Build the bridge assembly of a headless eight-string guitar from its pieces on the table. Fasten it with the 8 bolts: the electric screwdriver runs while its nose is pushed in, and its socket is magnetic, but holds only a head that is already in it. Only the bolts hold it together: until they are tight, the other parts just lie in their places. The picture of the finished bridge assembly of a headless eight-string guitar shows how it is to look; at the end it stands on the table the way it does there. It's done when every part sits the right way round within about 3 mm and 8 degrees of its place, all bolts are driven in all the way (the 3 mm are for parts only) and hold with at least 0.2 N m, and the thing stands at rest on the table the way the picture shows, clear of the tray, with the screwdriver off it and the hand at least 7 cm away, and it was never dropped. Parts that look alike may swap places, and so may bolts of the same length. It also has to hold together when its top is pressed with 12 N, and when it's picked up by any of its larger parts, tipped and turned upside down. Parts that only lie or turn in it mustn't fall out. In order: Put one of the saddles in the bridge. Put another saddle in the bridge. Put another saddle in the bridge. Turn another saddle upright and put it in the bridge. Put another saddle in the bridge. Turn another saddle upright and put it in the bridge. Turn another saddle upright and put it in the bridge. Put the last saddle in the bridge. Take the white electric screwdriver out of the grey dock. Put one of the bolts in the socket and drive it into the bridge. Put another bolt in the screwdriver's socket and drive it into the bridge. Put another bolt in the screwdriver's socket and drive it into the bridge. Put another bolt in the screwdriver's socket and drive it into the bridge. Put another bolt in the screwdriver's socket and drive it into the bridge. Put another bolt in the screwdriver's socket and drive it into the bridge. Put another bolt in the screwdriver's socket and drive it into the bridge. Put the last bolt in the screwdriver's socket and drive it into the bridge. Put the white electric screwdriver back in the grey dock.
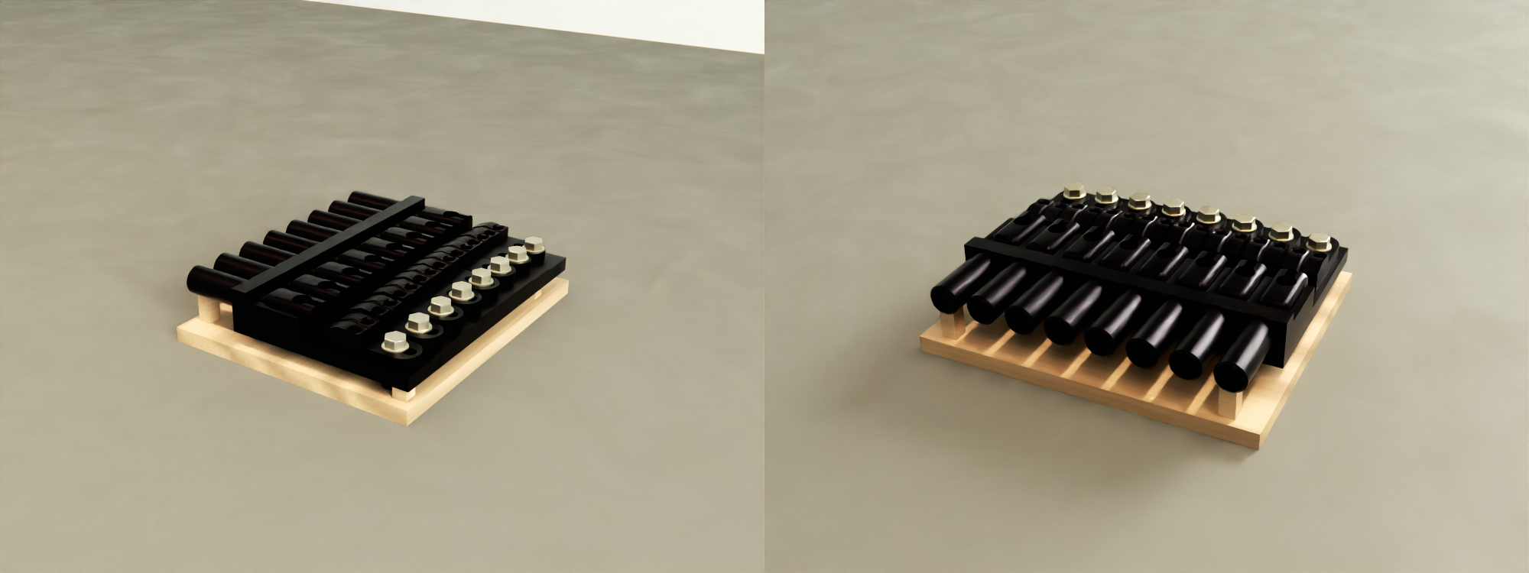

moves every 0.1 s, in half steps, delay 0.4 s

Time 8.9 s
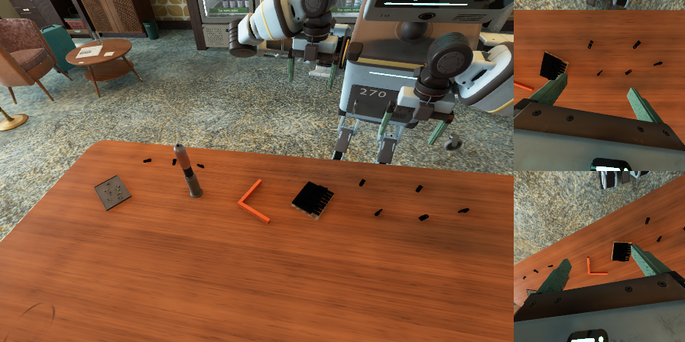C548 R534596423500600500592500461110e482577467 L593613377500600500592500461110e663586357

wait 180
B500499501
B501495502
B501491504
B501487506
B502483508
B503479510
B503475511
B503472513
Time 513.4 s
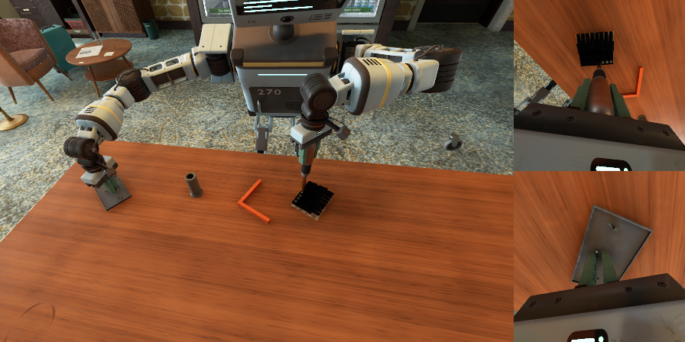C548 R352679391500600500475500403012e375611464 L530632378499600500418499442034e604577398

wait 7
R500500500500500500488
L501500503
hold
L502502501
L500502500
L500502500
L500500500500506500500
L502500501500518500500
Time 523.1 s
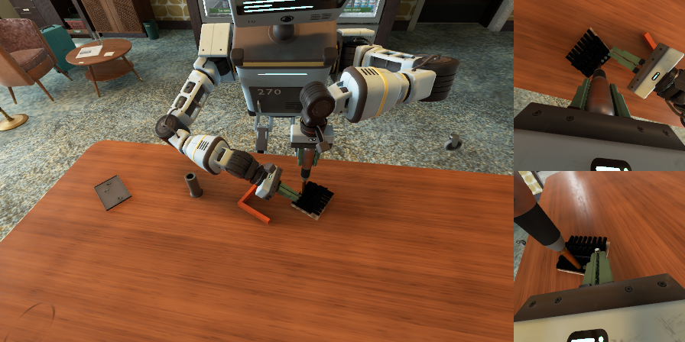C548 R527666365583549474471500404003e417638422 L530637378499600500400499509034e605582396

R504512497
R501508498
hold
hold
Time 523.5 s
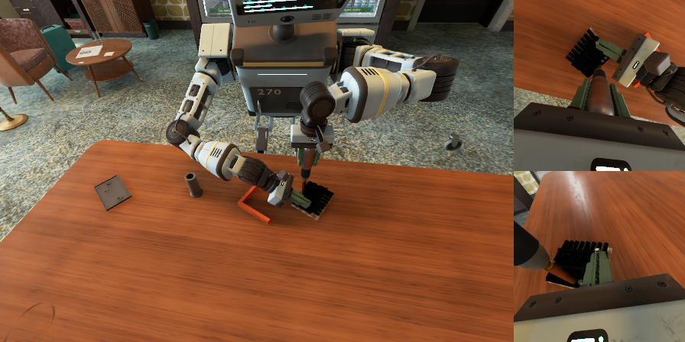C548 R532671362583550474470500405003e423640421 L530637378499600500400499509034e605582396

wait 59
L500508500
L500502500
R500508500 L500490500
L500468500
R500506500 L500440500
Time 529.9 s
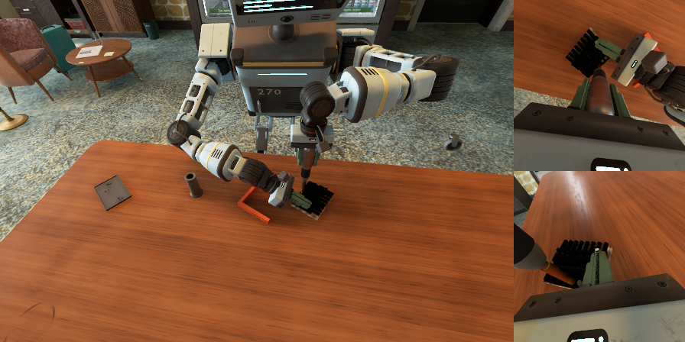C548 R533671362583549474470500405003e424641421 L530637378499600499400499509034e605582396

R500498500 L502410496
R500484500499498497500 L503400490
R502462501496490480500 L505400476
R503448499493484468500 L508418464
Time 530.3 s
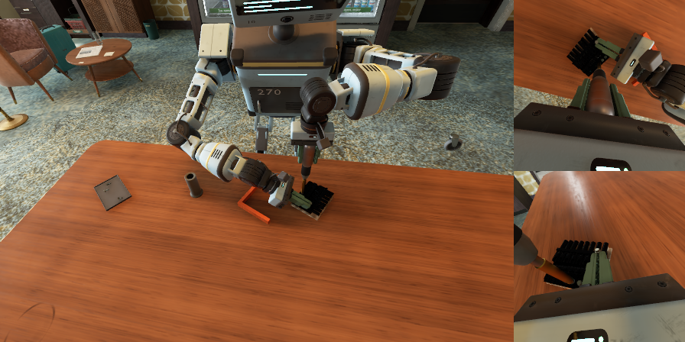C548 R533671362583549474470500405003e424641421 L530630378499600500400499509034e605579397

R504450497491484463500 L511454450
R503456499492486467500 L513488446
R503468499493492477500 L512508457
R501478498497496488500 L508512475498500499500
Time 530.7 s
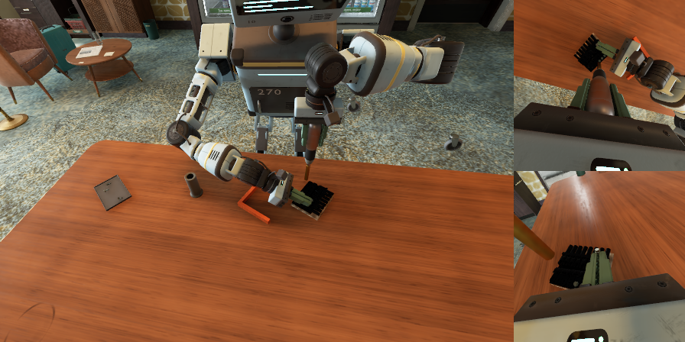C548 R533665362590538478476501403003e423643422 L531610373499600500400499509034e602571399

L503512488
R499496502 L500510496
hold
R500500500
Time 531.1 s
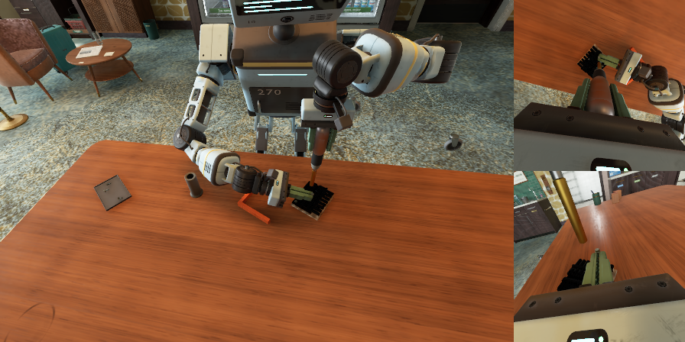C548 R533657362596521484483500401003e426650426 L533610364499600500400499509034e601572398

hold
hold
hold
hold
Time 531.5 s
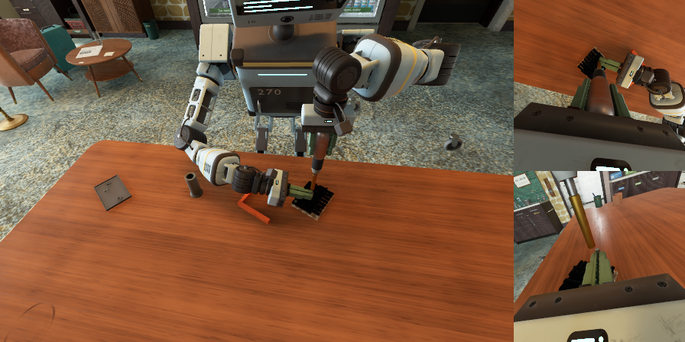C548 R533657362596521484483500401003e426650426 L533612363500600500400500509034e601573398

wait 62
L501500498
L500502496
L501502494
L499502493
L501504494e497496501
L499504497
L500502500
R500498500 L500500500
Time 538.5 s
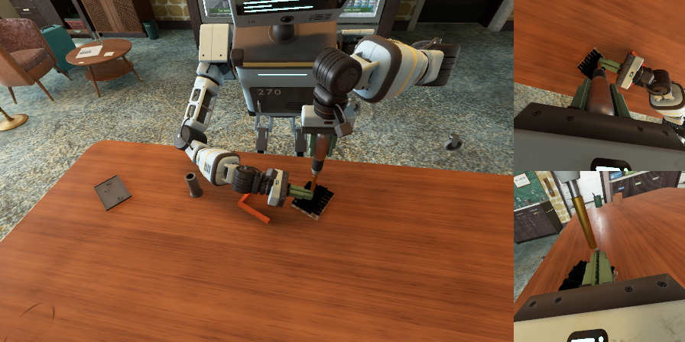C548 R533657362596521484483500401003e426650426 L533613362500600500400500509034e600573398

L502502501
L500502500
L500502500500506500500
L499502502500520500500
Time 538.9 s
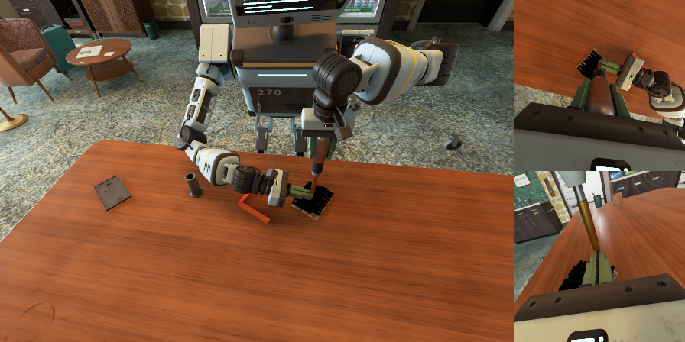C548 R533657362596521484483500401003e426650426 L533614362500600500400500509034e600573398

L499502502500532500500
L500500500500536500500
L500500500502538501500
L500500500500538500500
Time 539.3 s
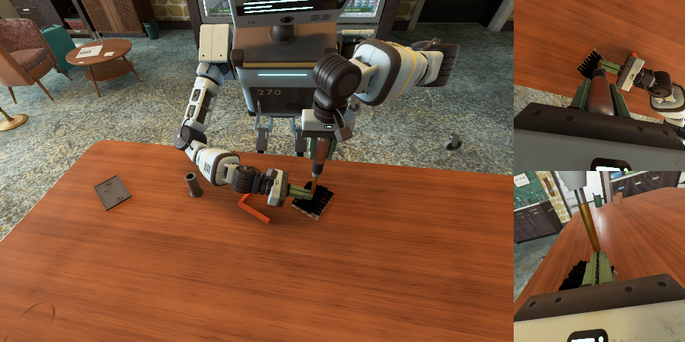C548 R533657362596521484483500401003e426650426 L533614362500600500401500512034e601574397

L501500503500538500500
L501500503500538500500
L500498500500536500500
L500498500502536501500
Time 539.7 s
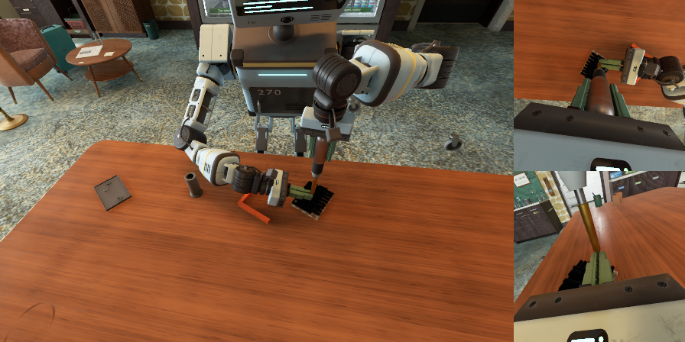C548 R533657362596521484483500401003e426650426 L533614362500600500408500539034e600575397

L500500500502538501500
L500498500502538501500
L500498500501536498500
L499498502500536500500
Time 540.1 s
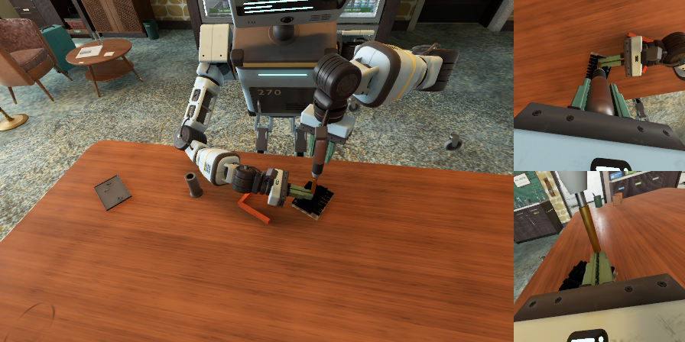C548 R533657362596521484483500401003e426650426 L533615362499600500422500562034e601576397

L501498503500538500500e502498501
L502498501502538501500
L500498500503532499500
L500498500
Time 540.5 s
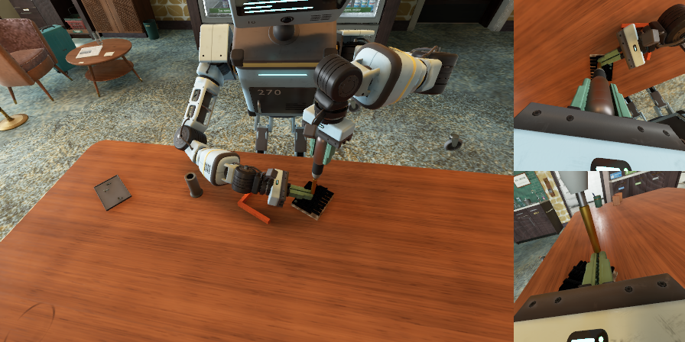C548 R533657362596521484483500401003e426650426 L533615362499600500439500579034e600577396

R500500500498500499500
L501496503500500500500
hold
hold
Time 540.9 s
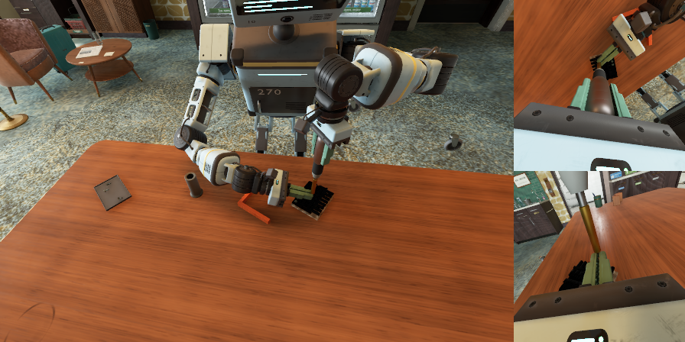C548 R533657362596521484483500401003e426650426 L533615362499600500464499593034e600578396

hold
hold
hold
hold
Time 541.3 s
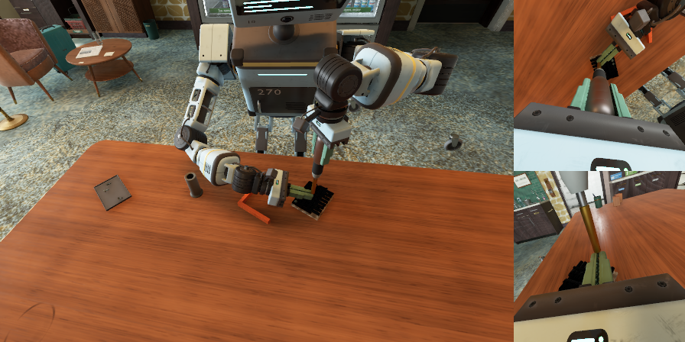C548 R533657362597520484483500401003e427650426 L533615362499600500464500593034e601578396

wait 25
R500500500500500500514
R500500500502500501508
R500500500
R493498501 L500498500
R480496504
R459490507
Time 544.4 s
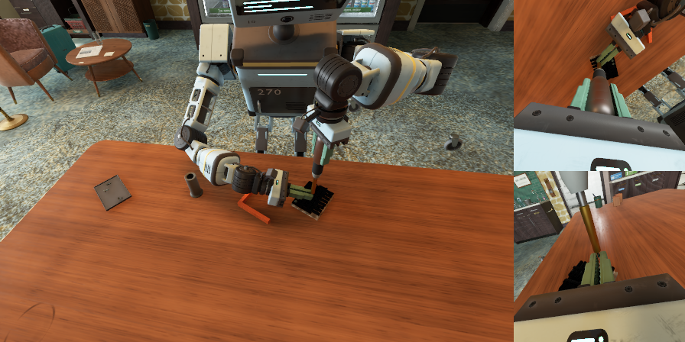C548 R533657362597520484483500401017e427650426 L533615362499600500464499593034e601578396

R435486511504500502500
R416482517509502504500 L499500506
R405478518516504508504 L498504519
R400480518526506510500 L496512540
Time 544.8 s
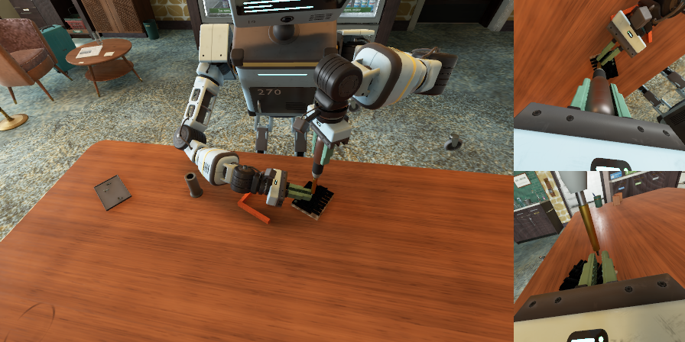C548 R531656362596521484483500401011e423650428 L533615362499600500464499593034e601578396

R396480517533508514497 L495524562
R396482518539510517500 L496536569
R398482517540514517500 L495544564
R400484518540516517500e440434528 L497544547
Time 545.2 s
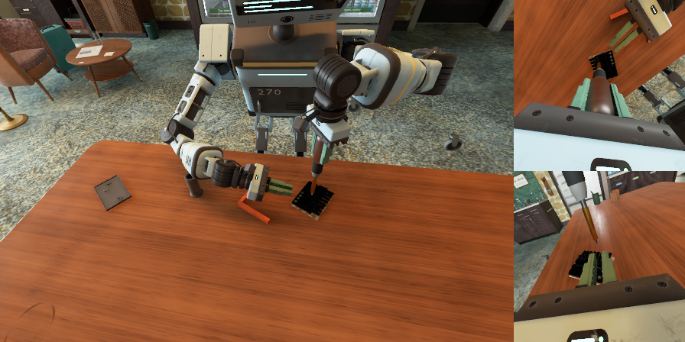C548 R512652365595526483481508402015e407643433 L533616364499600500464500593034e602578396

R398482517540518519500 L498540528e509512500
R397482519540518519500 L499530511
R395482520540520519500 L500522504
R395486520537522520500 L502516501
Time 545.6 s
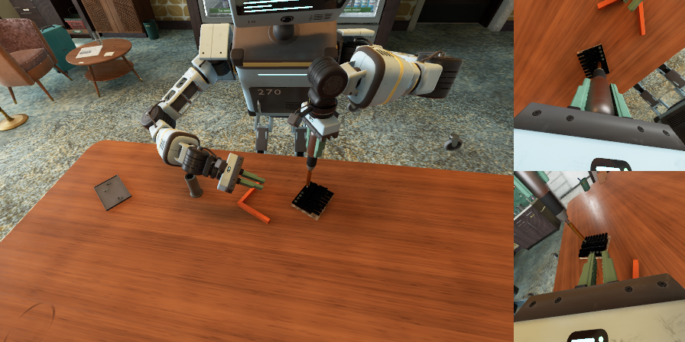C548 R493649369590540484471529409012e396634438 L532623377499600500464500593034e606581397

R393482519535524519500 L500510500
R394486517535526519500
R394490517534528521500 L500500500
R394496517532528522500
